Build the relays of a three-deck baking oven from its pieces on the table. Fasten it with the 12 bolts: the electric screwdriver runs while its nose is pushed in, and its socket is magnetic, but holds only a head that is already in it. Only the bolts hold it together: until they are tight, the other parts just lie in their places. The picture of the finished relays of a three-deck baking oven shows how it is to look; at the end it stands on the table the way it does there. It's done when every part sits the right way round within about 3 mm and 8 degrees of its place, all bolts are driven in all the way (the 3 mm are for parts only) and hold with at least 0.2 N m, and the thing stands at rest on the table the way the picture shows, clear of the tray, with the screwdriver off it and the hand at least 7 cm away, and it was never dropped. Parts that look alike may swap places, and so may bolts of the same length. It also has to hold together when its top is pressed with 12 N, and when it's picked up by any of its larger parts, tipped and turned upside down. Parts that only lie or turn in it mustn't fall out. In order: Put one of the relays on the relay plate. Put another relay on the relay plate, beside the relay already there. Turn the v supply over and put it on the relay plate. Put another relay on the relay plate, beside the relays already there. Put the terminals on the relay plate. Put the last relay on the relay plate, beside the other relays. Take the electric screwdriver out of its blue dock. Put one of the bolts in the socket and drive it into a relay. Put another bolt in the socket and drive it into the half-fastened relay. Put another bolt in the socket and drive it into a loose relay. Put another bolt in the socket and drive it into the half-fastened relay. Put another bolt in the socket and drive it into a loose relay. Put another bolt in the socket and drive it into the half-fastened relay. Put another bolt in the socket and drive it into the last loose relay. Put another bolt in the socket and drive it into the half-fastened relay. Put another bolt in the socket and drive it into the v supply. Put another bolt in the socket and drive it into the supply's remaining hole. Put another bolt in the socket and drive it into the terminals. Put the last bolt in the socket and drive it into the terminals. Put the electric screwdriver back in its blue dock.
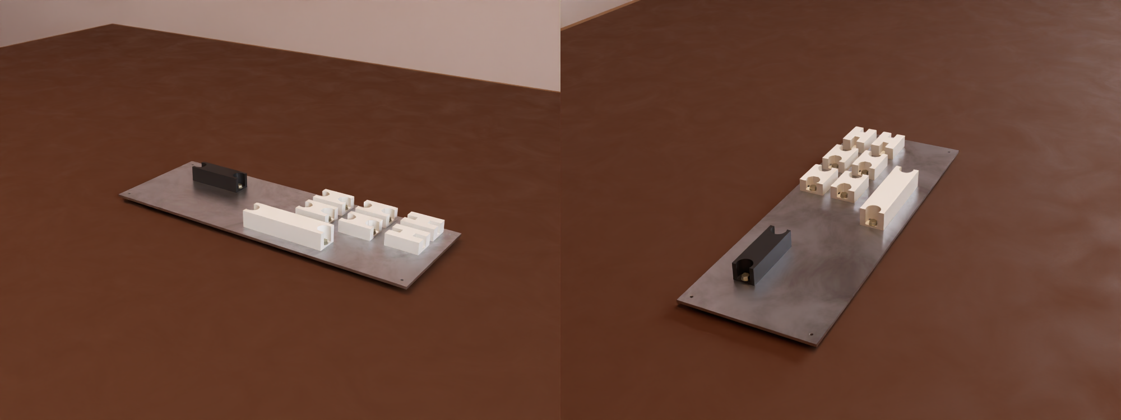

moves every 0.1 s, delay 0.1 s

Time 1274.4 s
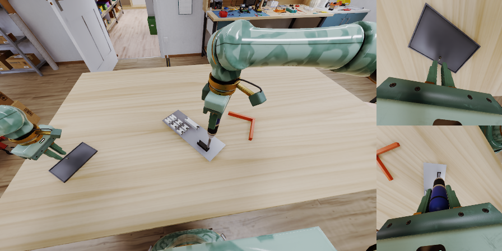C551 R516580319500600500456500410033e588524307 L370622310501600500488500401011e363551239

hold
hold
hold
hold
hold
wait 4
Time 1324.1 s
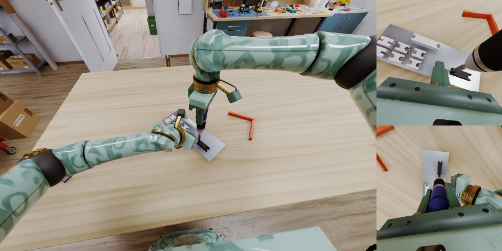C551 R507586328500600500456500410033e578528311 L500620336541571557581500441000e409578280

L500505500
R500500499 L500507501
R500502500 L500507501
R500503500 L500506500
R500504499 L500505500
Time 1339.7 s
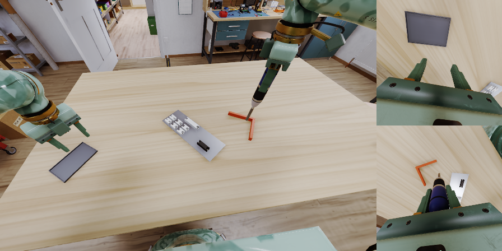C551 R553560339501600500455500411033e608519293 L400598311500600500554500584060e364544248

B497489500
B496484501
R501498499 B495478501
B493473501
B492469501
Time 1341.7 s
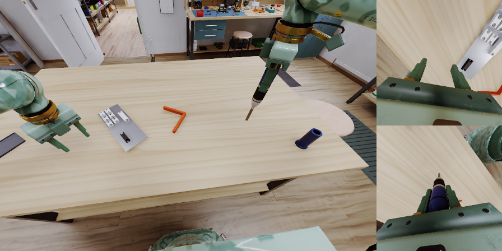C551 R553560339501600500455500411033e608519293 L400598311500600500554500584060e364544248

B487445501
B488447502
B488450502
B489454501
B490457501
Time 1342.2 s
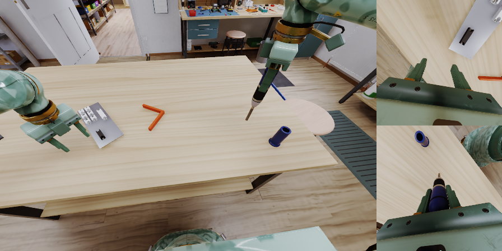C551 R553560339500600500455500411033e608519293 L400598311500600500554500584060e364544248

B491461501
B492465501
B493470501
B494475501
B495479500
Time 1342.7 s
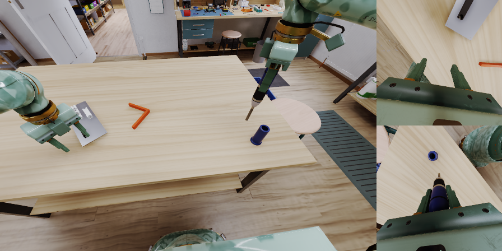C551 R553560339500600500455500411033e608519293 L400598311500600500554500584060e364544248

B496484500
B497490500
B499495500
hold
hold
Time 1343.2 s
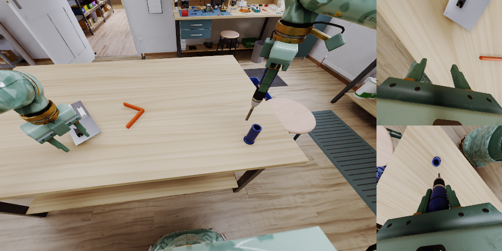C551 R553560339501600500455500411033e608519293 L400598311500600500554500584060e364544248

hold
hold
hold
hold
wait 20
R502498499
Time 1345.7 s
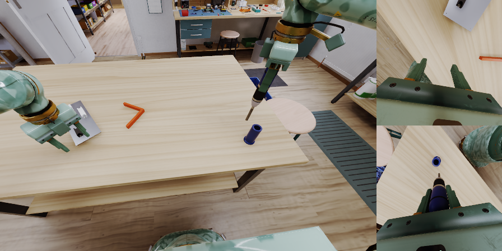C551 R553560339501600500455500411033e608519293 L400598311500600500554500584060e364544248

R505498498
R509498497500501500500
R513498497500502500500
R514498497
R513498496500501500500
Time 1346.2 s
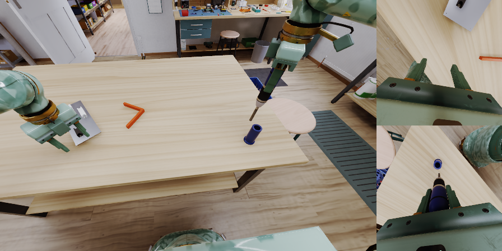C551 R559560338500600500454500411033e611519290 L400598311500600500554500584060e364544248

R508498497
R505498499500501500500
hold
hold
hold
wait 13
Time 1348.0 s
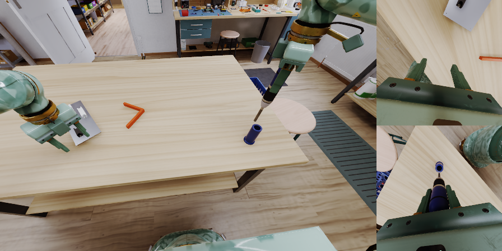C551 R561560338500600500453500412033e613520289 L400598311500600500554500584060e364544248

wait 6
R501498498
R502499497
R504500496
R506501493
R507507492
R506515492
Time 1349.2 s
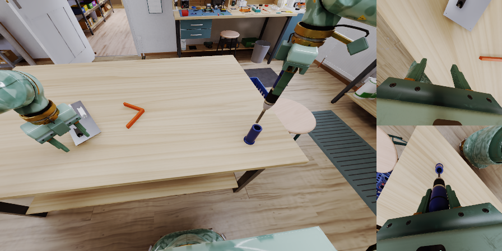C551 R563562335500600500453500412033e615521286 L400598311500600500554500584060e364544248

R505523494
R503529497
R502531499
R500530499
R499527499
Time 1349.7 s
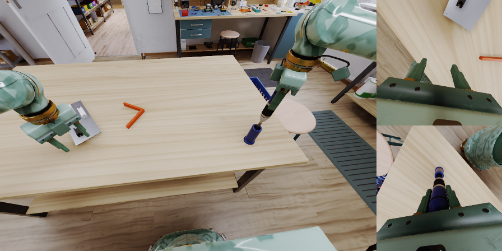C551 R565576334501600500453500412033e618527285 L400598311500600500554500584060e364544248

R500522499
R500517499
R500513499
R500509499
R500506499
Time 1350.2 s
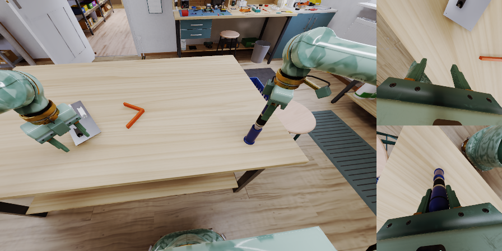C551 R565587334501600500453500412033e618533285 L400598311500600500554500584060e364544248

R500503499
hold
R499499499500500500500
hold
hold
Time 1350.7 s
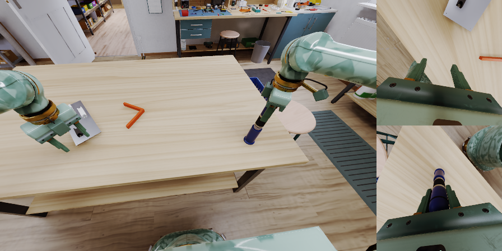C551 R565588334501600501453501412033e618533285 L400598311500600500554500584060e364544248

hold
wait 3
R500500499500500501527
hold
hold
hold
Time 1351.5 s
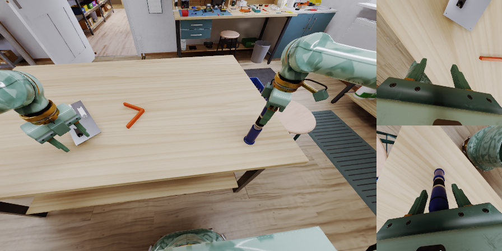C551 R565589334500600501453501412060e618533285 L400598311500600500554500584060e364544248

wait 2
R500498500
R500496500
R500490500
R500479499
R500468499
R499460499
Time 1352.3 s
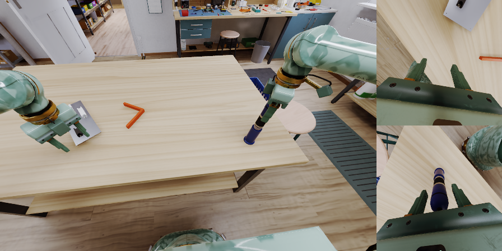C551 R565582334500600501453501412060e618530284 L400598311500600500554500584060e364544248

R499458499
R500462498
R500471498
R500484499
R501493500
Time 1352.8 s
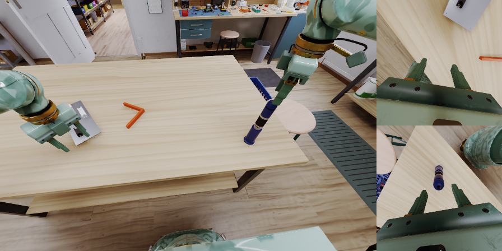C551 R565564334500600501453501412060e617523285 L400598311500600500554500584060e364544248

hold
R500499499
hold
hold
hold
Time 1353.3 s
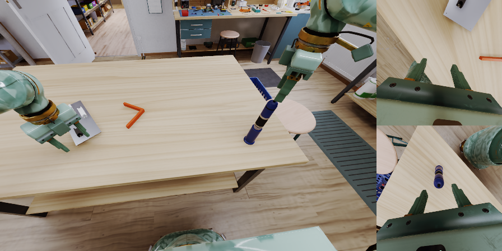C551 R565563334500600501453501412060e617522285 L400598311500600500554500584060e364544248

hold
hold
hold
hold
hold
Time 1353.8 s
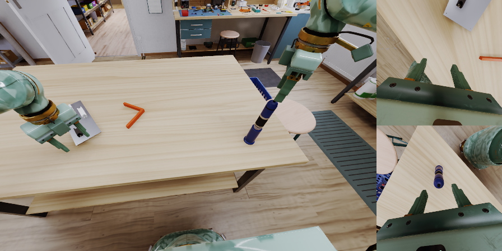C551 R565563334500600501453501412060e617522285 L400598311500600500554500584060e364544248

done
